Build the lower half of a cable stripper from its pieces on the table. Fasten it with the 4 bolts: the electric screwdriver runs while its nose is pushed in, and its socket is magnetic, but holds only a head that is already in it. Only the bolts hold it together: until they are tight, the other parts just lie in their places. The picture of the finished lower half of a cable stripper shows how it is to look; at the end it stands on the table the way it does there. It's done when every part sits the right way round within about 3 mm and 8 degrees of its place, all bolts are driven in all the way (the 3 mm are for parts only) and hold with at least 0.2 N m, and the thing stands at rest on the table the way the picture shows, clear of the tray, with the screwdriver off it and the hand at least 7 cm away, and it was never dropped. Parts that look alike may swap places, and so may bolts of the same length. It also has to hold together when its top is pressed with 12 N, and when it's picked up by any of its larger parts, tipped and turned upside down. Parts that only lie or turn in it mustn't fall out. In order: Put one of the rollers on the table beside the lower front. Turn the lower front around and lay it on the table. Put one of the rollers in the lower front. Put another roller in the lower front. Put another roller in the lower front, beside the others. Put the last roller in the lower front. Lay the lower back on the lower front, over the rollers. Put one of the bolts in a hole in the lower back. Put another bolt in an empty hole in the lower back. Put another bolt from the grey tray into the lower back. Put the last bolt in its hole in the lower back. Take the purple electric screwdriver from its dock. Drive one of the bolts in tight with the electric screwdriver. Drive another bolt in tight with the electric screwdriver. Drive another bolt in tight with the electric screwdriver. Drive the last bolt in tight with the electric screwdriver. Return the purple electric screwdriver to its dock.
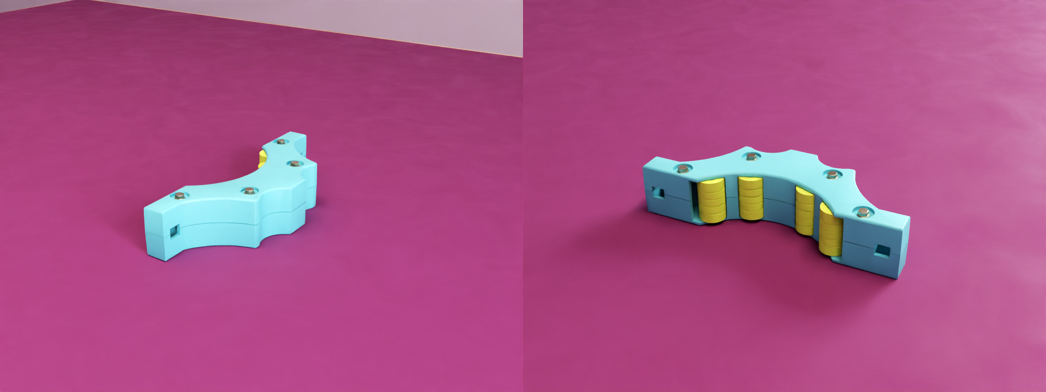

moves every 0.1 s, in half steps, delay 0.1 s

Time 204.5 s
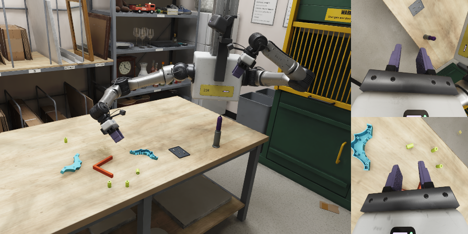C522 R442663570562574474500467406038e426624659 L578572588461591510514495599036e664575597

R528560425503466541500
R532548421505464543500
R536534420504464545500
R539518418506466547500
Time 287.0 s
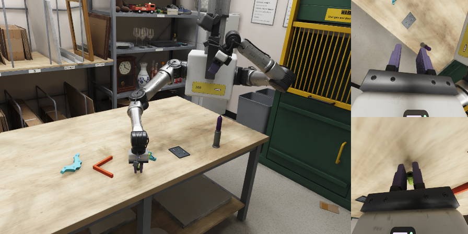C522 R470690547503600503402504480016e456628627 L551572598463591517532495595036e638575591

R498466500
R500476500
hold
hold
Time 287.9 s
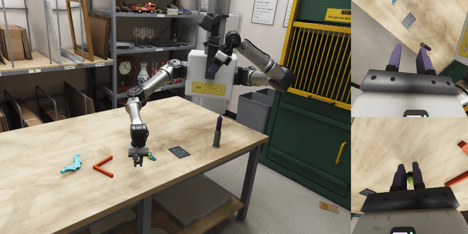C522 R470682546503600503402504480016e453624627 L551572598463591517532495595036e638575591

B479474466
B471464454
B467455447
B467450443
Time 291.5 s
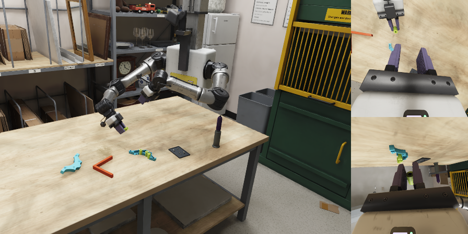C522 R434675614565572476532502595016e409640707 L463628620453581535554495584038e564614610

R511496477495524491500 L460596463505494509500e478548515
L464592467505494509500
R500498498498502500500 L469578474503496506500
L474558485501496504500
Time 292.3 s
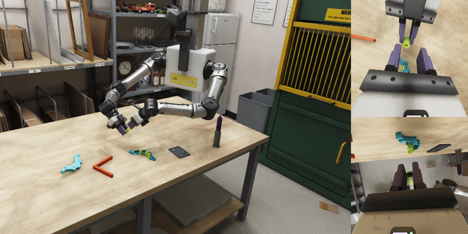C522 R437674609564565460550503586016e410643709 L450659610445575536550495587038e555630616

hold
L500500500
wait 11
L496504499
L490508499
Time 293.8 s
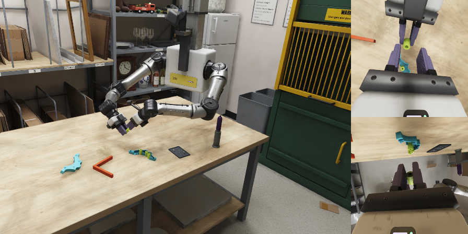C522 R437674609564565460550503586016e410643709 L450659610445575536550495587038e554630616

L484516502
L479520505
L479522507
L481518508500500500489
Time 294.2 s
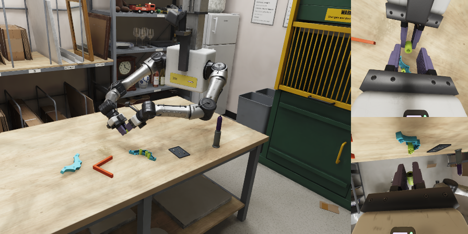C522 R437674609564565460550503586016e410643709 L446662610445575536550495587038e551631618

L485512504
L492506501
L496502499
hold
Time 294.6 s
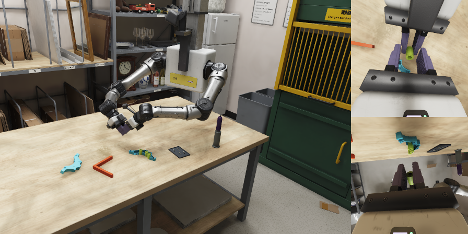C522 R437674609564565460550503586016e410643709 L443665611445575536550495587037e547633619

L500500500
L500500500500500500473
hold
hold
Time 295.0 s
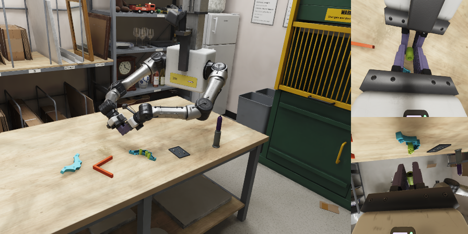C522 R437674609564565460550503586016e410643709 L443666611445575536550495587019e547633620

R502500500
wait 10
R502500502500500500520
hold
hold
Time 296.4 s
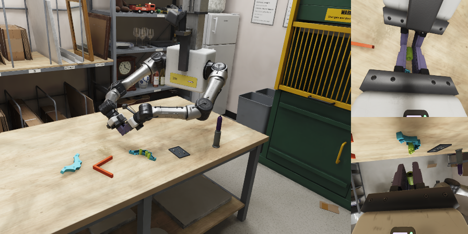C522 R437674609564565460551503586016e410643709 L443666611445575536550495586016e547633620

R500500500
hold
hold
R496496501 L502498500
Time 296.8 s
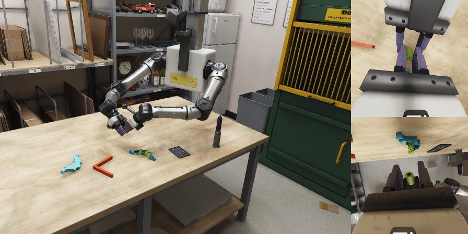C522 R437674609564565460551503586036e410643709 L443666611445575536550495587016e547633620

R491490507 L504494499
R482480514 L509490495
R472470517 L511486493
R468468516 L513484494
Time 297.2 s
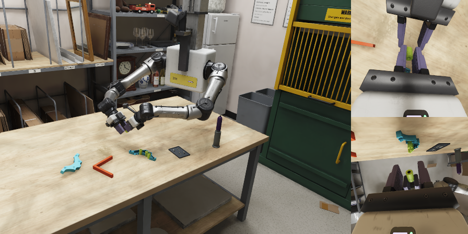C522 R434671611564565460551503586036e408642710 L445664610445575536550495587016e548632619

R476476511 L511488493
R487486506 L507492495
hold
hold
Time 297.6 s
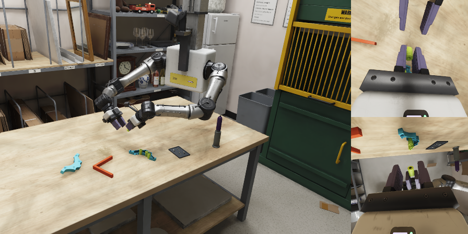C522 R430666613564565460551503586036e405640713 L446662609445575536550495587016e550631618

hold
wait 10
R500500502
R493496505501500504500
R485490510505502509500
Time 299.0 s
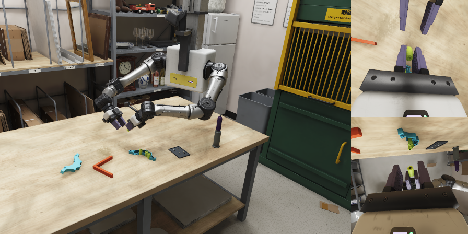C522 R430666614564566460551503586036e405640713 L446662609445575536550495587016e550631618

R469480520508508513500 L500500500
R454472532512510520500
R440460543517512526500
R431450548520514531500
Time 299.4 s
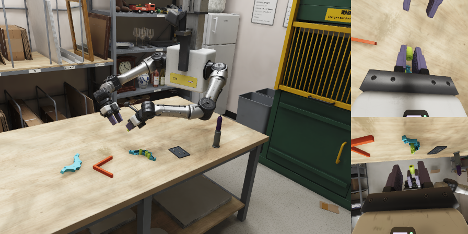C522 R422661619553576462555503583036e400635717 L446662609445575536550495587016e550631618

R429446551522516531500
R432450556524516529500
R434454560525516527500
R436454562525514527500
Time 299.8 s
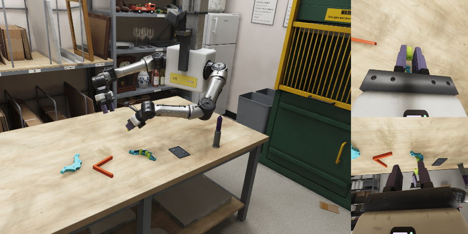C522 R407649631530591471564503577036e392623723 L446662609445575536550495587016e550631618

R433454564525514527500
R433454564525514525500
R442458561525512523500
R453466554522510519500
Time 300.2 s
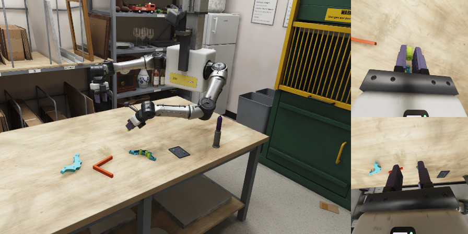C522 R393638645509599486572504570036e387612730 L446662609445575536550495587016e550631618

R467474540516508514500
R478484527511506509500
R488492513
hold
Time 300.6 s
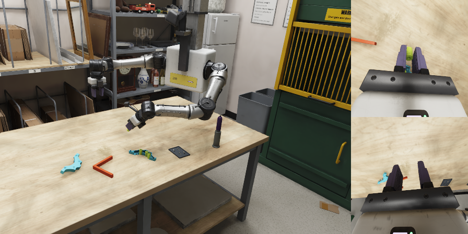C522 R387633653499600496575503566036e385607733 L446662609445575536550495587016e550631618

R500498500502500500500
hold
hold
R500502500
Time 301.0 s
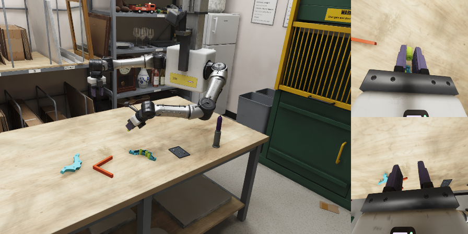C522 R386632653498600497575503566036e385607733 L446662609445575536550495587016e550631618

hold
hold
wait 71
L502504498496496498500
L504512497491488493500
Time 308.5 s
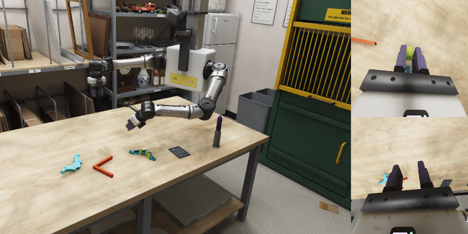C522 R386633653498600497575503566036e385607733 L446662609445575536550495587016e550631618

L507524491480474483500e509478489
L512534483470460470500
L519544478463448457500
L521552476461438445500
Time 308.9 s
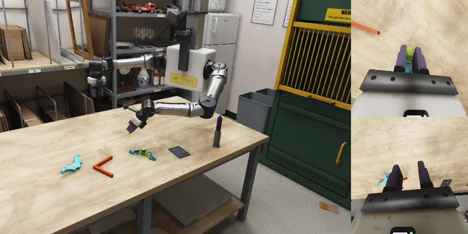C522 R386633653498600497575503566036e385607733 L448667607451586515533503594016e552627616

L523554475465436441500
L521556478471442444500
L520554484480454453500
L517550492486468466500
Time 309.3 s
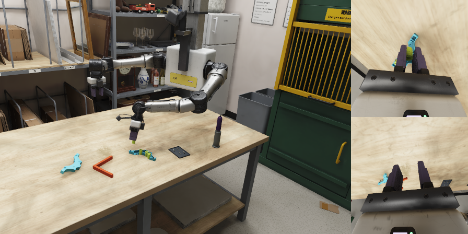C522 R386633653498600497575503566036e385607733 L452680602492597477494522597016e537622620

L513542496492480481500
L506532499497492492500
L500518500500498498500
hold
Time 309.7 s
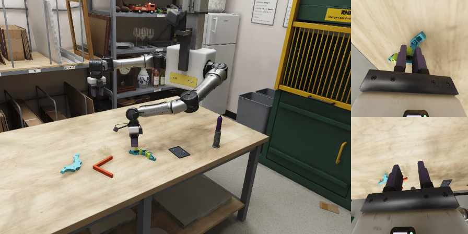C522 R386633653498600497575503566036e385607733 L454689600512595471483531594016e528625626

L500502502
hold
hold
hold
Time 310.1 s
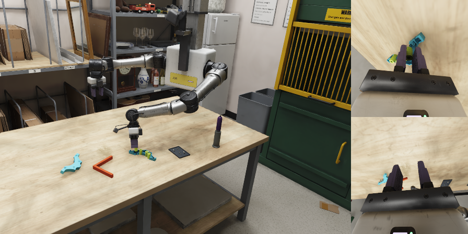C522 R386633653498600497575503566036e385607733 L454690601512595471483531594016e528626627

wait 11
L500504498
L498512498
L500516500
L500514502
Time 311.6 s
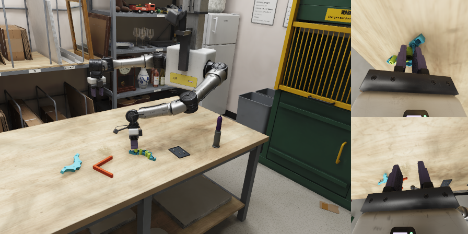C522 R386633653498600497575503566036e385607733 L454692600512595472483530594016e528627627

L502512502
L502510502
L502506500
L501504496
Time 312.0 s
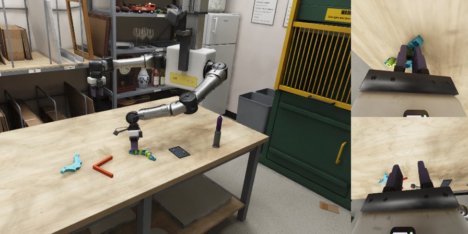C522 R386633653498600497575503566036e385607733 L454694601512595471483531594016e527628628

hold
L501504494
L501504492504500502500
L501506490506500503500
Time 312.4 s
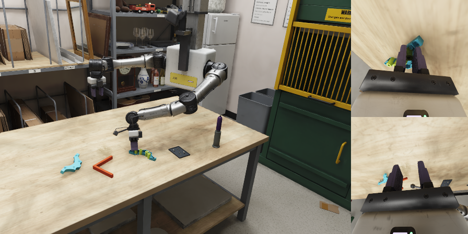C522 R386633653498600497575503566036e385607733 L454694601512595472483530594016e527628628

L503506490513500506500
L505506491521500509500
L507508489525500509500
L507508489527500509500
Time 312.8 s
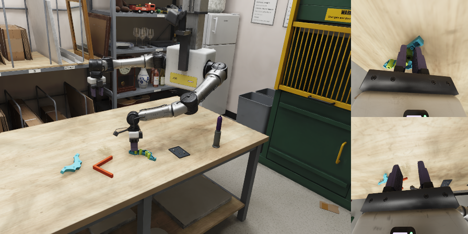C522 R386633653498600497575503566036e385607733 L454694600508599485481517597016e528629628

L507510491527500509500
L507510491523502507500
L507510493514500504500
L507510495504500502500
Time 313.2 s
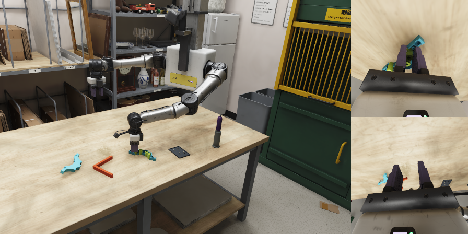C522 R386633653498600497575503566036e385607733 L454693598501600504481497598016e529629628

hold
R502500500
hold
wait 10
L504504499496500498500
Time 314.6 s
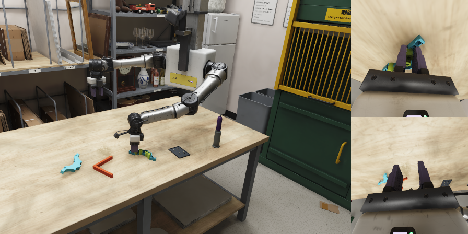C522 R386633653498600497575503566036e385607733 L454693598500600505481495598016e529629628

L504498501490500497500
L504490502481500493500
L501486508471500490500e503482490
L495484511467500488500
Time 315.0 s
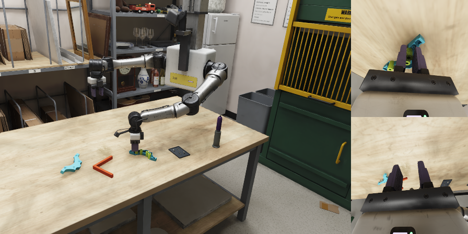C522 R387633653498600497575503566036e385607733 L455692599504600494481506598016e530629627

L493488511467500488500
L495492509475500491500
L497496506484500496500
L500498502492500497500
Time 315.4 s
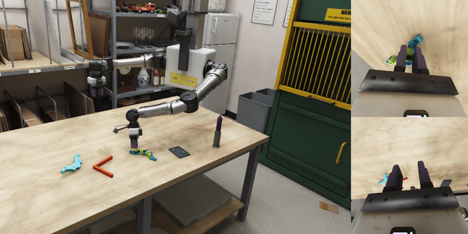C522 R386633653498600497575503566036e385607733 L454690601512596473482528594016e528626627

hold
hold
hold
hold
hold
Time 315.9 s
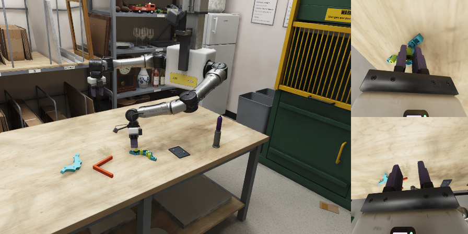C522 R386633653498600497575503566036e385607733 L454690601513595471483531594016e528626627

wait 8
L500500500500500502500
L500502500499502508500
L504506499496506514500
L504508497496506512500
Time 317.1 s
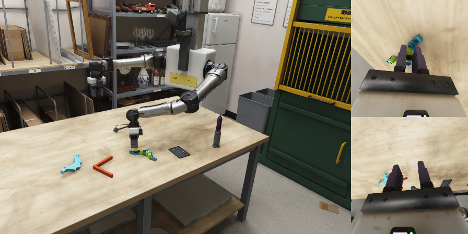C522 R386633653498600497575503566036e385607733 L453690601508595471483530594016e529626626

L504510499
L500510500
L500512500
L502512500
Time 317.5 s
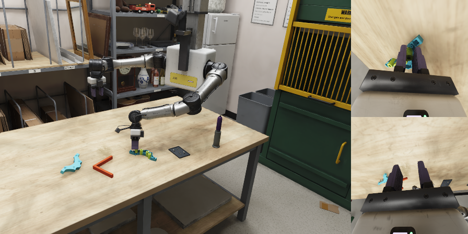C522 R386633653498600497575503566036e385607733 L454693601504595469483531594016e532627625

L502510500
L502506500
L502504498
L502504496
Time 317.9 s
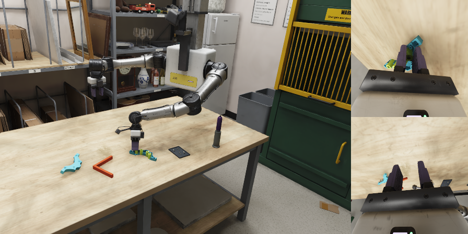C522 R386633653498600497575503566036e385607733 L454694601504595469483531594016e532628625

L503506494
L503506492504500502500
L503504490506500503500
L505506489513500506500
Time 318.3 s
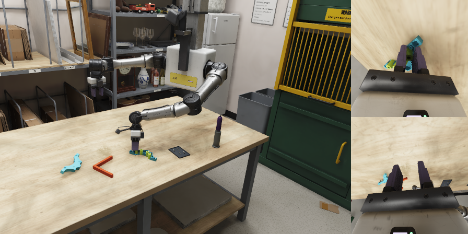C522 R386633653498600497575503566036e385607733 L454694600503596471483529594016e533628625

L503506490521500507500
L505506493527498509500
L505508491527500509500
L503510490527500509500
